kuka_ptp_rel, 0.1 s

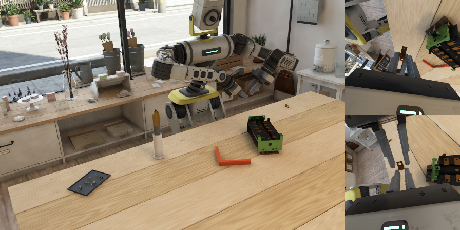R joints 96 35 -109 128 -98 24 18, 309 59 169, -1 77 -64, 97 -15 -20, 13. L joints 55 49 -51 122 -75 86 152, 317 87 187, -26 -56 -79, 97 -15 -21, 24. Torso joints 367. Base. Camera 1536 -977 760, -82 42 -40, 48 88 -5

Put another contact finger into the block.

R: PTP_REL {A1 0.02, A2 0.15, A3 -0.04, A4 0.03, A5 0.21, A6 -0.02, A7 -0.28}
R: GRIP(0.4)
L: PTP_REL {A1 0.85, A2 0.44, A3 0.74, A4 -0.64, A5 1.46, A6 1.08, A7 -0.56}
